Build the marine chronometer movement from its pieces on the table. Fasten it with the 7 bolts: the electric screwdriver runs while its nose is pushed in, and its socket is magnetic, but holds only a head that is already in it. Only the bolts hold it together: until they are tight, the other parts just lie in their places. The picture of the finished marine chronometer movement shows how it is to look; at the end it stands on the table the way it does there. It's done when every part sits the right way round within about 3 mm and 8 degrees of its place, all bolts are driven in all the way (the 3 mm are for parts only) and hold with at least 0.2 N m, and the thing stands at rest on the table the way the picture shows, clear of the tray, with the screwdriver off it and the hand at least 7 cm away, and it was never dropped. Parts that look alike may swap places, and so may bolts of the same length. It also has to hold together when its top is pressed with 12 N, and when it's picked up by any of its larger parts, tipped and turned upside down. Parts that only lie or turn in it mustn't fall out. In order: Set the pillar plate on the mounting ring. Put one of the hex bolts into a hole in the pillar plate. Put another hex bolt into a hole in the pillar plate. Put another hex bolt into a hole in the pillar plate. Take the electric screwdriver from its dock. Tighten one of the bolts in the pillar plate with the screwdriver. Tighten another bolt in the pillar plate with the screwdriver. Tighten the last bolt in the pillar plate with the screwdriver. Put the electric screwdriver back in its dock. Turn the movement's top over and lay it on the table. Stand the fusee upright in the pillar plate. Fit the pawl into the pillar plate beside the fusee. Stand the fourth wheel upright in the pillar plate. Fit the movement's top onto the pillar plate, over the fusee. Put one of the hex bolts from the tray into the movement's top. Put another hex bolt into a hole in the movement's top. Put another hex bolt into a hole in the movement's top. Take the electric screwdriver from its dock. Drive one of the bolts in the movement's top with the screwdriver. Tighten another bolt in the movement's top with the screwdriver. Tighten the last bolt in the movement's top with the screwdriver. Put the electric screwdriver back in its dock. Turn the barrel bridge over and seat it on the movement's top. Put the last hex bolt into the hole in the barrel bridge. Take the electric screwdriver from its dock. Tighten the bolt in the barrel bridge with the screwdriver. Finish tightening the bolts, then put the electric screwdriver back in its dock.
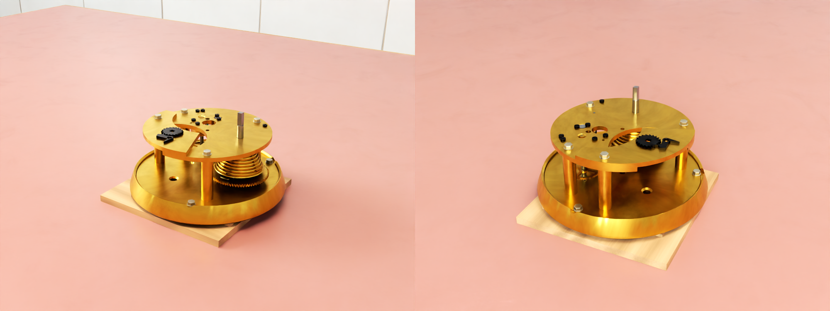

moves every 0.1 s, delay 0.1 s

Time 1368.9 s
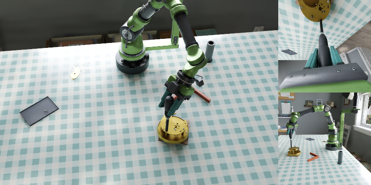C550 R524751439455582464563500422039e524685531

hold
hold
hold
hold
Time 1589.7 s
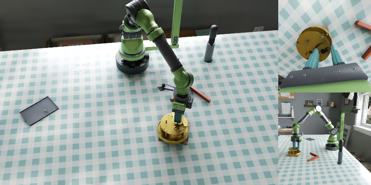C550 R541788459500600497531502595039e497688509

R499500500500500500490
R499500499500500500490
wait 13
R500499500
hold
hold
R499499500501501500500
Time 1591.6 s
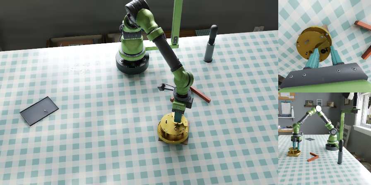C550 R541788459500600497531502595039e497688509

R499499499502501500500
R500500499502501500500
R500500500
hold
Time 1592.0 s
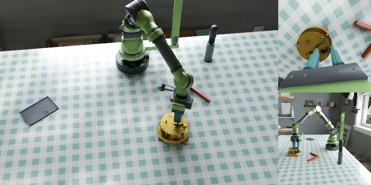C550 R541788458500600500532500595039e497689509

hold
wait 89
R500499500500501500500
hold
hold
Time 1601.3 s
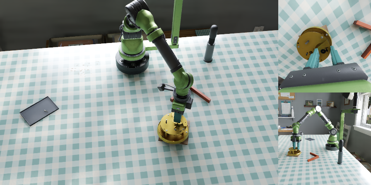C550 R541787458500600500533500594039e497689509

R500500500501501500500
hold
hold
hold
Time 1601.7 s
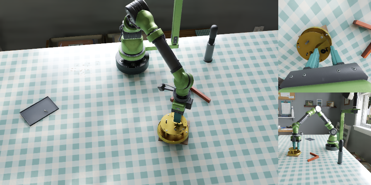C550 R541787458500600501534499594039e497689508

R500500500
hold
R500501500
hold
R500501500
hold
R500501501
R500502501
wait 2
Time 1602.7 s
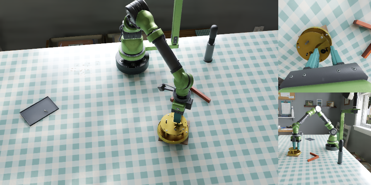C550 R541788458500600500535500594039e497689508

R500503501
hold
hold
hold
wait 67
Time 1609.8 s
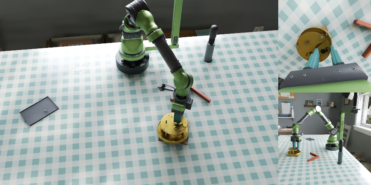C550 R541788458500600500535500594039e497689508

hold
hold
hold
hold
hold
hold
hold
hold
hold
hold
hold
hold
hold
hold
hold
hold
hold
hold
hold
hold
hold
hold
hold
R499502501501499501500
hold
hold
hold
hold
hold
R499503501
R499503502
hold
hold
hold
R498503501
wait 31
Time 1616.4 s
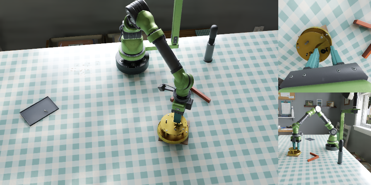C550 R541788458500600500535500594039e498689508

hold
hold
hold
hold
hold
hold
hold
hold
hold
hold
hold
hold
hold
hold
hold
hold
hold
hold
hold
hold
hold
hold
hold
hold
hold
hold
hold
hold
hold
R499503501
hold
hold
R499503501500499500500
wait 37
R498503501
hold
hold
R499503501
hold
hold
R499503501501499500500
R499503502
hold
hold
R498503502
hold
R498503501
hold
hold
hold
hold
R499503501
hold
hold
hold
hold
hold
hold
hold
hold
hold
hold
hold
hold
hold
hold
hold
hold
hold
hold
hold
hold
hold
hold
hold
hold
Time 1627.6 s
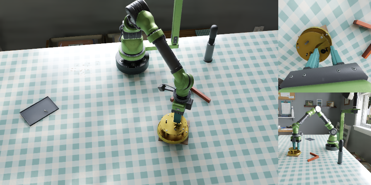C550 R541788458500600501534499594039e498689508

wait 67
R499502501
R499502500
R500501500
hold
R500501499
hold
R500501499500500500515
R500501499500500500508
hold
hold
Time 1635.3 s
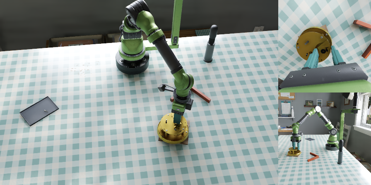C550 R541788459500600501534499594053e498689508

hold
hold
hold
R500500500
R500498500
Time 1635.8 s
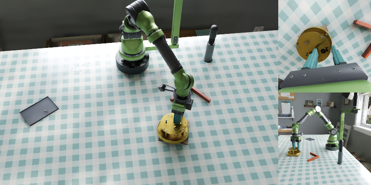C550 R541788458500600501534499594047e498689508

R500493500
R500488500
R500486500
R500486500
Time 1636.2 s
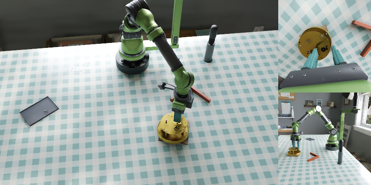C550 R541784458500600501534499594047e497688509

R500488500
R500490500
R500494500
hold
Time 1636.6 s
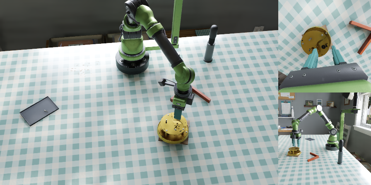C550 R541780458500600501534499594047e497686511

hold
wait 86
R497500499499501500500
R494499498499504500485
R489499496499508499500
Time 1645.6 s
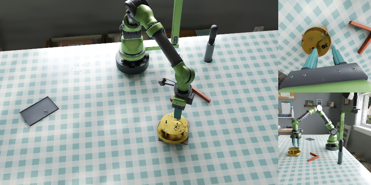C550 R540779458500600500535500594047e497686512

R484499494499511497500
R479499492499514496500
R476500492499517496500
R474500491499518496500
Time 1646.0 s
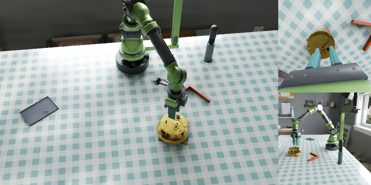C550 R534779456503600499549499587032e493685514

R473500491499518496500
R472501492499518496500
R471501493499518496500
R471501493500518496500
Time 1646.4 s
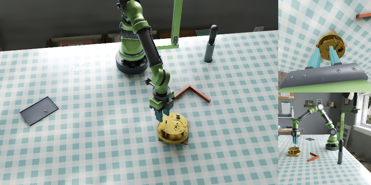C550 R522779452509600496571497570032e489683516

R471501493500518495500
R471502494500518495500
R472503495500517495500
R472502496501517495500
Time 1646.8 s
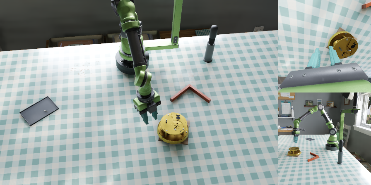C550 R509780449514599492587491549032e484682518

R471501497501518495500
R470501497501518495500
R470502497502517494500
R470502498502517494500e484502502
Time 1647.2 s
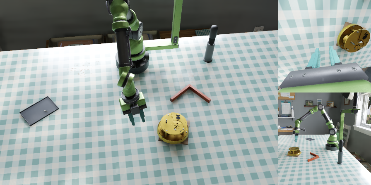C550 R496781447519597489596484524032e479682519

R470501499502518494500
R471502500502518494500
R471503500502517494500
R470503501503517494500
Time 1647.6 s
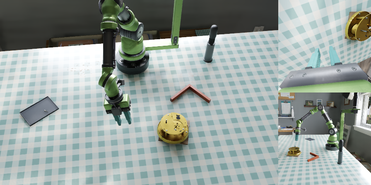C550 R483781447525596486597474497032e473683520

R469503502503517494500
R469503502503517493500
R470503502503517493500
R470503503504516493500
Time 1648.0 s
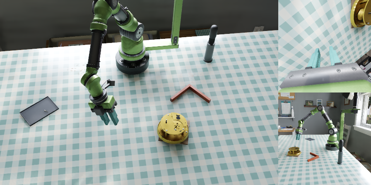C550 R470783447531594483589465471032e467685520

R469503504504516493500
R470504505504517493500
R470504506504517493500
R470504507505516493500
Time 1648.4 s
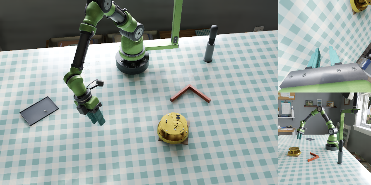C550 R455784449537591480573459445032e459688519

R469503507505516493500
R469503508505516493500
R469503509505516492500
R469504510505516492500e488510497
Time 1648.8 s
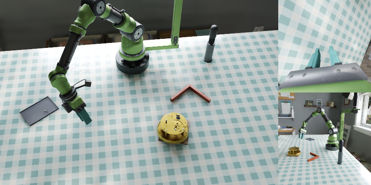C550 R443786452540589477555457429032e454691519

R470504510506515492500
R471504510506515492500e491511493
R471504511506516492500
R473504511506515492500e490513494
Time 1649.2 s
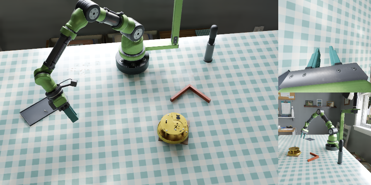C550 R430787457546585475530458414032e449696518

R473504513506515492500
R474505514507515491500e489515493
R472506515507515491500e488518492
R473506514507514491500e488520492
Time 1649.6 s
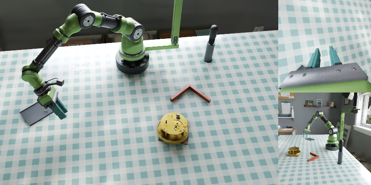C550 R418789462550582472504465406032e444702515

R472505515507514491500
R473505515507514491500e485523496
R473506516508514491500e486526494
R474507516508514491500e485529495
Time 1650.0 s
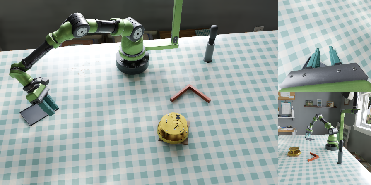C550 R404792469555577469477478405032e436714512

R474508517508514491500e484530498
R477507516507512492500e485529501
R481506514506510493500
R486505511505508494500e489520505
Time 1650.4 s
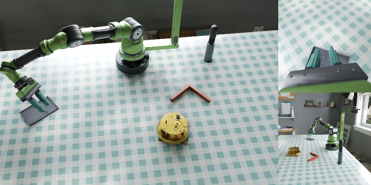C550 R395794476559574467459492409032e431724512

R491503508504505496500
R496501503
R498500501500501500500
hold
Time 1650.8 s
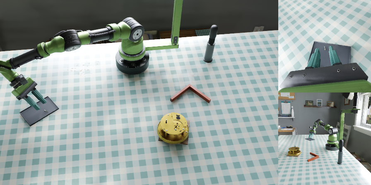C550 R390795479561572466451500413032e428730514

hold
hold
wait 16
R501501500500499500480
R501501499
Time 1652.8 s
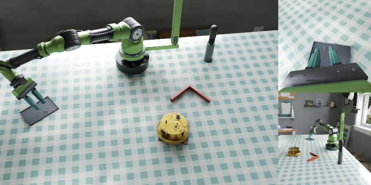C550 R390796479560572466451500413032e428730514

R501501499500498500500
R502501499500497500500
R502502499500497500500
R502502499500497500500
